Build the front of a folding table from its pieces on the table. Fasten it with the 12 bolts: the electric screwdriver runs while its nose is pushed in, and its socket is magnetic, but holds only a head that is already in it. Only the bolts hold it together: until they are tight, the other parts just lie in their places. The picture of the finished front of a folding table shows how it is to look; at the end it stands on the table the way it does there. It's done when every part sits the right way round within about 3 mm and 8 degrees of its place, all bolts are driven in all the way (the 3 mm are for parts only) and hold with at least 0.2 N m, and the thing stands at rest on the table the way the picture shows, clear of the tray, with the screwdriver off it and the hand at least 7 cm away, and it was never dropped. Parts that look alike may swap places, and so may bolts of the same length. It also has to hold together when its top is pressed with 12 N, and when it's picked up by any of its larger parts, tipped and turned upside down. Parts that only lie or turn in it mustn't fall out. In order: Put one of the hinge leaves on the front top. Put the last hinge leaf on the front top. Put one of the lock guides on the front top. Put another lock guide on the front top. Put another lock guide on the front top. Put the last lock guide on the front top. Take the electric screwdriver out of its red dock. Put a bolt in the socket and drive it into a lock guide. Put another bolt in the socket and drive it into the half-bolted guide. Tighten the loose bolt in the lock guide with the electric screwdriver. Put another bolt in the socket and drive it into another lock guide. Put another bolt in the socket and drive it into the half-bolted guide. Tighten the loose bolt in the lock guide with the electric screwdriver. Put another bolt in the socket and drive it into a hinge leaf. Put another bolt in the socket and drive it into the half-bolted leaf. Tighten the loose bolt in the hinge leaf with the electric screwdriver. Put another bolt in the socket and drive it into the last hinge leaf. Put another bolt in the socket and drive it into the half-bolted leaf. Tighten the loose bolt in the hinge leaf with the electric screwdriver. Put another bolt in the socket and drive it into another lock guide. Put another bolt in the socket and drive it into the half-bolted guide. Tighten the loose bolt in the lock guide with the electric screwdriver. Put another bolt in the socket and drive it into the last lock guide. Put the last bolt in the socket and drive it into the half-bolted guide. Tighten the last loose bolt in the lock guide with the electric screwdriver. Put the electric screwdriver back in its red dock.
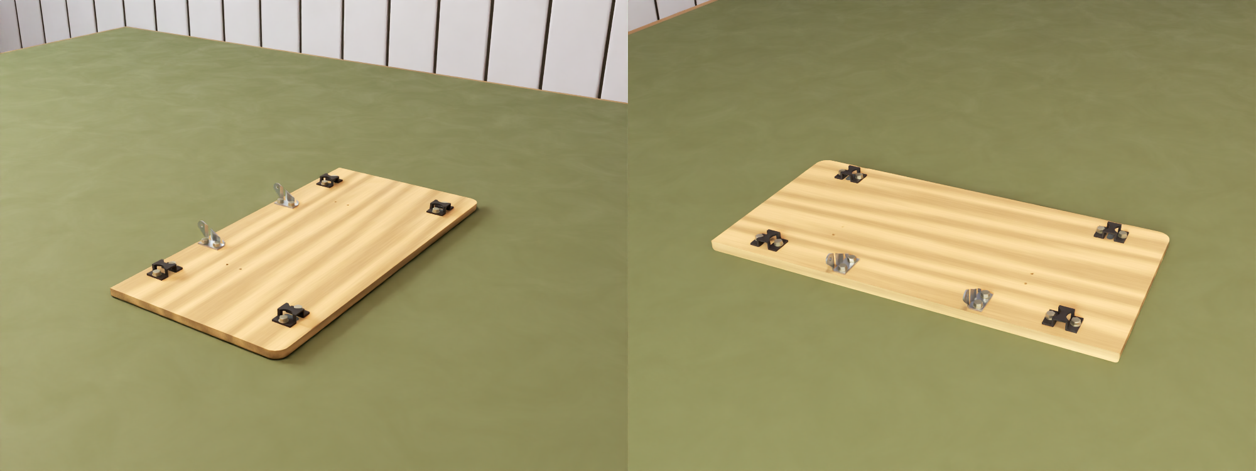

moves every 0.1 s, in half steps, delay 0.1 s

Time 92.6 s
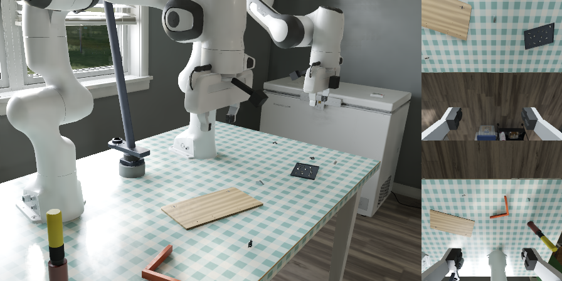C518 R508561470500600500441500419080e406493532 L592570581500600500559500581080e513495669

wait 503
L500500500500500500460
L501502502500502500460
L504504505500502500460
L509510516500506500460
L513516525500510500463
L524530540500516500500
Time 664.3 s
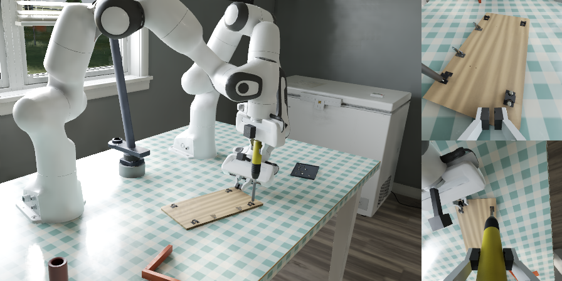C518 R544609565500600500556500417029e440507537 L533652587455563437419500558006e539511652

hold
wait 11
R498498501499500498500
hold
hold
hold
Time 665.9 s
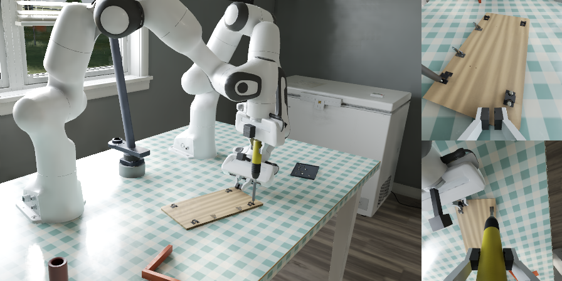C518 R544609565501600500556499417029e439507537 L533652587455563437419500558006e539511652

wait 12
R500504500
R500508500
R500508500
hold
hold
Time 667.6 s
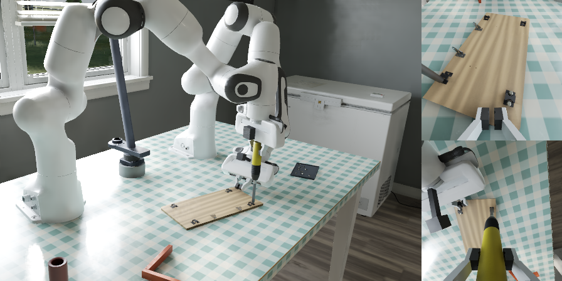C518 R544610565501600500556499417029e440507537 L533652587455563437419500558006e539511652

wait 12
R500500500
R500502500
hold
hold
R500500500
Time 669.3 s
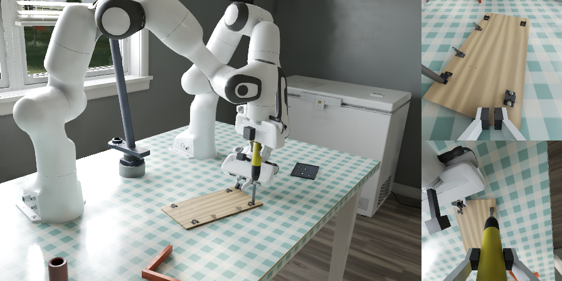C518 R544611565501600500556499417029e440507537 L533652587455563437419500558006e539511652

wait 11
L500502500
L500504500
L500506500
hold
L500504500
L502506499
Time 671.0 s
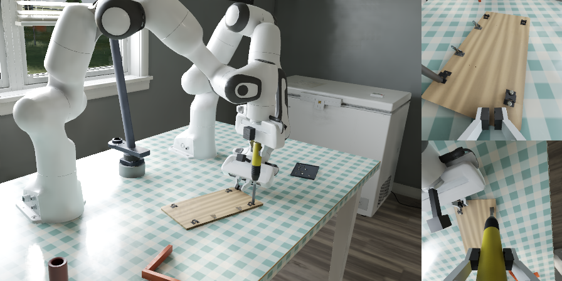C518 R544611565501600500556499417029e440507537 L533653587455563437419500559006e540512651

L500506500
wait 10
R500504500
R500506500 L500506500
R499508498 L500508500
R499510498
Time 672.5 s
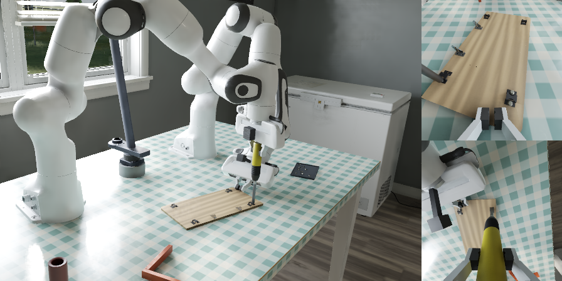C518 R544611565501600500556499417029e440507537 L533653587455563437419500559006e540512651

hold
hold
hold
hold
hold
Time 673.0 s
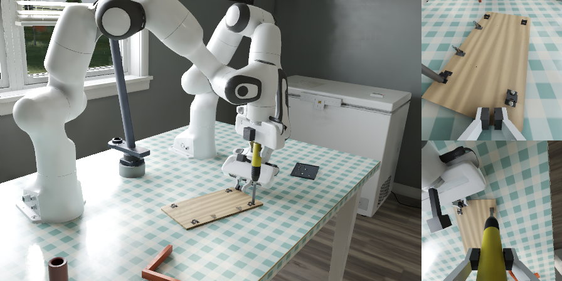C518 R544611565501600500556499417029e440508537 L534653587455562436419501559006e540512651

hold
hold
hold
hold
hold
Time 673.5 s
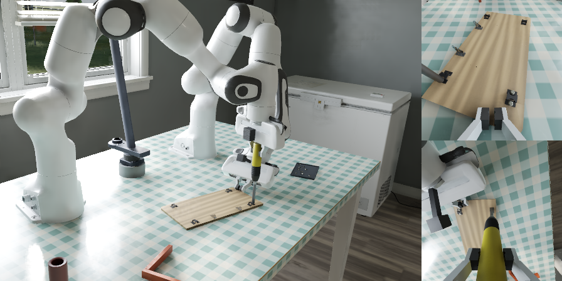C518 R544611565501600500556499417029e440508537 L534653587455562436419501559006e540512651

hold
hold
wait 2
R500502500
R500500500
R500500500
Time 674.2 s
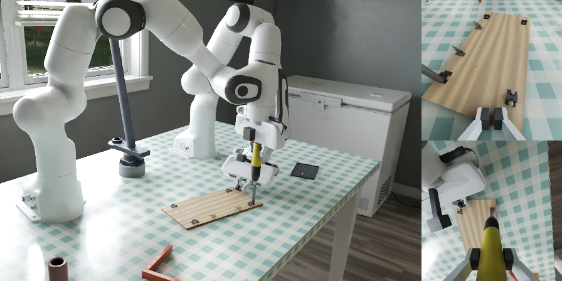C518 R544611565501600500556499417029e440508537 L534653587455562436419501559006e540512651

R499500498
hold
R500500500
hold
hold
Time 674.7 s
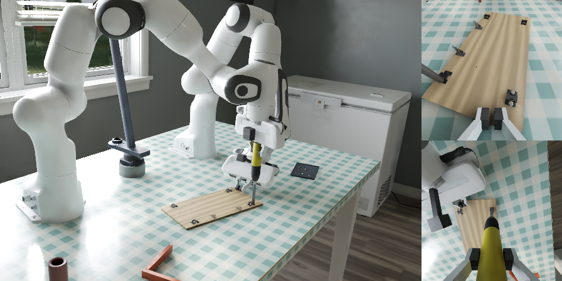C518 R544611565501600500556499417029e440507537 L534653587455562436419501559006e540512651

hold
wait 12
R500496500 L498510501
R499490498 L498514501
R499482498
R500474500
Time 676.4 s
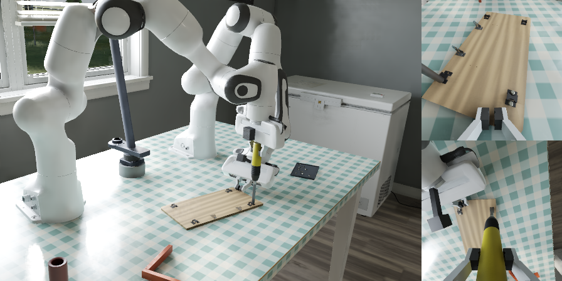C518 R544611565501600500556499417029e440507537 L534653586454562436419501559006e540512651

R501470502
R500466500
R500466500 L497512502
R500468500 L497506502
R500472500 L497498502
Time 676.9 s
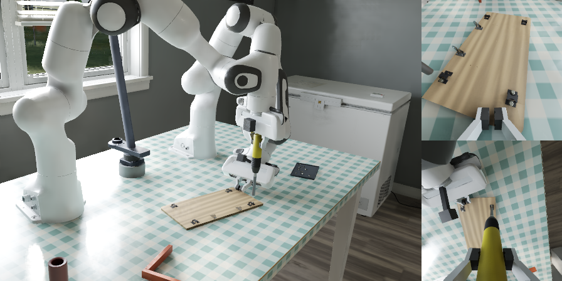C518 R544603565501600500556499417029e437505538 L534653587454562436419501559006e540512651

R502476499 L498490501502500499500
R502486499 L510478507503504493500
R500494500 L526468519502508486500
L547470535505514479500
L565478549507518473500
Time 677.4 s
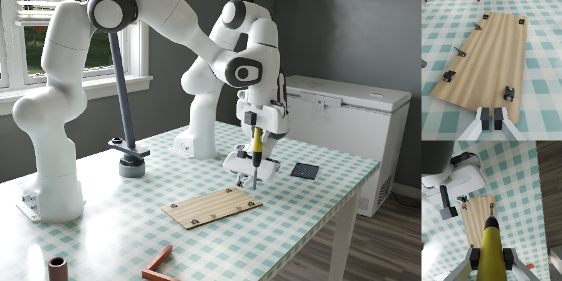C518 R544598565501600500556499417029e435504538 L536649589456566439421504561006e536508654

R500498500 L576486558509520469500
L576490558511520470500
L578496560511522470500
L578500564511522470500
L578500564512524472500
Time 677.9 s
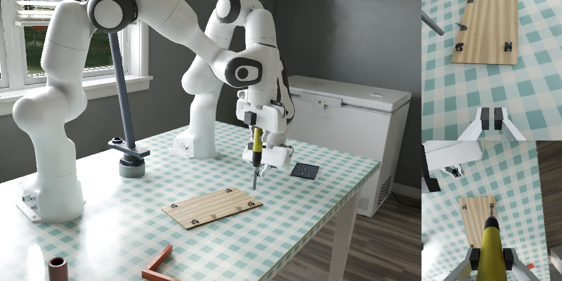C518 R544598565501600500556499417029e435504538 L554645603465580452436517575006e530503661

L579500562513524473500
L580500560513524473500
L580504563514524475500
L581506565514526475500
L581508565515526477500
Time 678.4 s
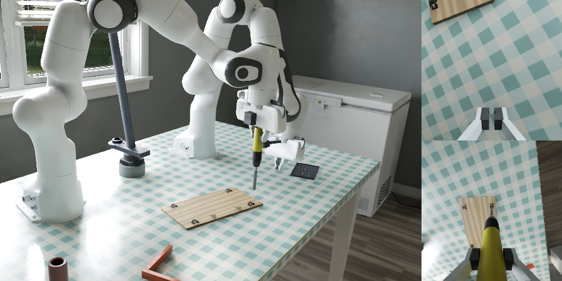C518 R544598565501600500556499417029e435504538 L575645620477592468459521589006e532502664

L583506564515526477500
L580506563516526478500
L577508563518526480500
L577508563519528479500
L571510557517526483500
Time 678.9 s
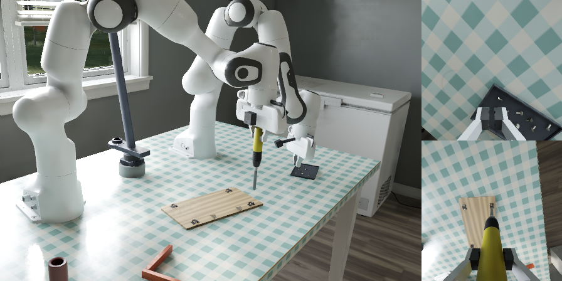C518 R544598565501600500556499417029e435504538 L596647637489598486485513598006e537504666

L565512549514522485500
L546516536512516489500
L528516522509510491500
L513514511
L505512506503502498500
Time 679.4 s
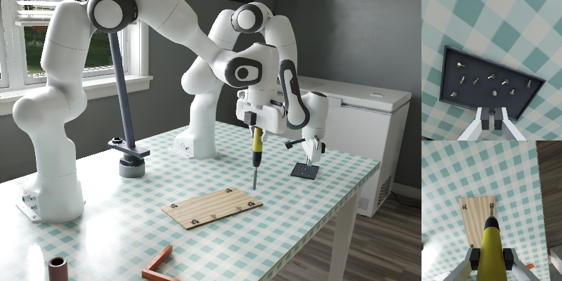C518 R544598565501600500556499417029e435504538 L610650649499600499504501600006e543509664

L500508503
hold
hold
hold
hold
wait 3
